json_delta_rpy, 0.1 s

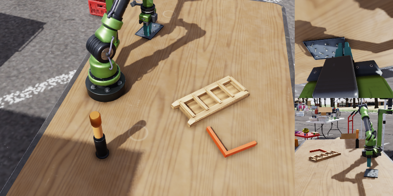R 86 391 39, 0 1 -100, -20 -98 -1, 8. Camera 374 -795 888, -16 65 -74, 97 24 1

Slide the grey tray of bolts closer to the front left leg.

{"arm": {"position": {"x": -0.3, "y": 0.0, "z": -2.4}, "rotation": {"roll": -0.4, "pitch": 0.0, "yaw": -1.0}, "grip": 0.10}}
